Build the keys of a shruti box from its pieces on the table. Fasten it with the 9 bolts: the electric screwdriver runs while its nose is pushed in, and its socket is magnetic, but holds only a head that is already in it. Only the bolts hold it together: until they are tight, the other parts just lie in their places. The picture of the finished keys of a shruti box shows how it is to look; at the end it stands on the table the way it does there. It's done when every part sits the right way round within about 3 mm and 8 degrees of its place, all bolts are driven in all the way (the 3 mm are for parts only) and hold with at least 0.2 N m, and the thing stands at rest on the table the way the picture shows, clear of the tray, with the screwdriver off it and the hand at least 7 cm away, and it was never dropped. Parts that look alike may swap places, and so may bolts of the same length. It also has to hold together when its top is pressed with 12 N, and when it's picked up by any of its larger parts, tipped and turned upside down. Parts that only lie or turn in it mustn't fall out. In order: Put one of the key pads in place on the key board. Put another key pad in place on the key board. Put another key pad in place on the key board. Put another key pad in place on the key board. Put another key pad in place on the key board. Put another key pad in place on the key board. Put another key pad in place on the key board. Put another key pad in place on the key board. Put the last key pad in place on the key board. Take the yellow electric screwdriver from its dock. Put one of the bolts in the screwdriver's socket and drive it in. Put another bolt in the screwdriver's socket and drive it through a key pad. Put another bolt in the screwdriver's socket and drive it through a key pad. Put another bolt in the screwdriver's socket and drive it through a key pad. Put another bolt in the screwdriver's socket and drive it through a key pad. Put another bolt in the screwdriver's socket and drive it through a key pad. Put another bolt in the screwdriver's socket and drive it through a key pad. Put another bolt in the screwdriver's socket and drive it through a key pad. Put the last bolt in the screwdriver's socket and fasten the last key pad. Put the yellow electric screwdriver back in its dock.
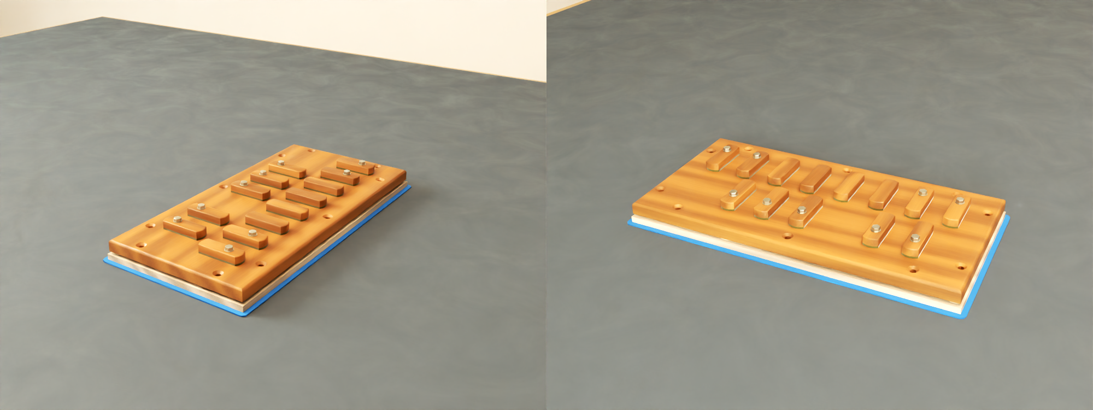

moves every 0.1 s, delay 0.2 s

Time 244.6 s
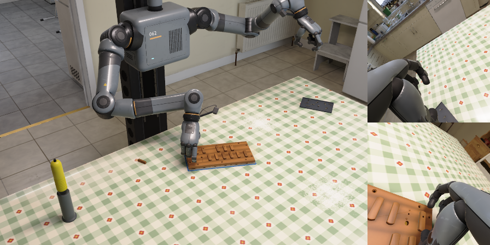C533 R504728542499600503480503402026t517517608i527575609m506544574r487541567e420693577 L630659636501600498423502563029t517485608i527422609m506456575r487460567e581664718

Re515527534
Re515521530
hold
hold
hold
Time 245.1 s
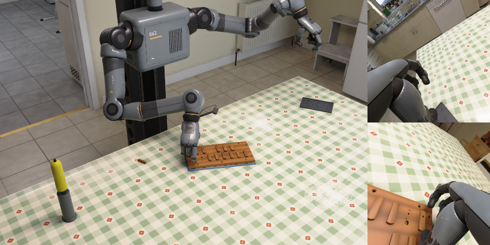C533 R504728542499600503480503402026t517517608i527575609m506544574r487541567e427705592 L630659636501600498423502563029t517485608i527422609m506456575r487460567e581663718

hold
R500500500
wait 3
R497495500
R491484500500498500500
R481478499500493500500
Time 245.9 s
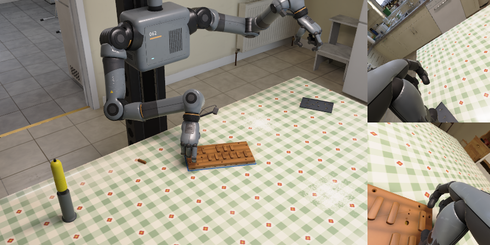C533 R504728542499600503480503402026t517517608i527575609m506544574r487541567e426705592 L630659636501600498423502563029t517485608i527422609m506456575r487460567e581663718

R467479500500484500500
R457485500499476500500t500499500i500501500
R454492500499472500500
R455498500499471500500i500502500
R457500501500470499500
